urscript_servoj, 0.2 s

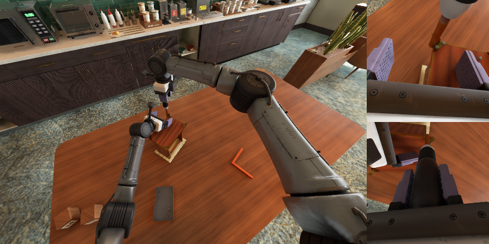R joints 95 23 -93 63 94 -90 -7, 671 -163 351, 3 1 -100, 73 -69 2, 34. L joints 42 -7 -32 67 44 -49 151, 667 -125 212, 49 -74 -46, -83 -56 0, 94. Torso joints 386. Base. Head -27 54. Camera 226 -33 766, 53 -27 -81, -45 -89 0
servoj([1.6589, 0.3955, -1.6229, 1.0981, 1.6383, -1.5635, -0.1141]) # right
rq_move(162) # right
servoj([0.7370, -0.1152, -0.5627, 1.1756, 0.7755, -0.8477, 2.6313]) # left
rq_move(0) # left
set_torso([0.386])
set_base([0.000, 0.000, 0.0000])
set_head([-0.4714, 0.9416])

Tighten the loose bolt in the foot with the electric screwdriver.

servoj([1.6526, 0.3913, -1.6228, 1.0893, 1.6518, -1.5774, -0.1194]) # right
rq_move(255) # right
servoj([0.7330, -0.1137, -0.5646, 1.1818, 0.7703, -0.8489, 2.6339]) # left
set_head([-0.4729, 0.9409])
